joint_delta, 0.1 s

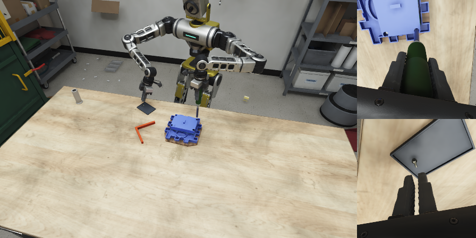R joints 78 32 -104 102 -125 78 -71, 461 -145 62, 30 -18 -94, 51 86 0, 7. L joints 93 58 -86 109 -86 97 -40, 419 258 246, 0 1 -100, -100 2 0, 30. Torso joints 417. Base. Camera 1228 693 983, -58 -41 -71, -58 82 0

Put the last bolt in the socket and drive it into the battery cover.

R489498495483490485495501 L495500498499496496498470 B500500500
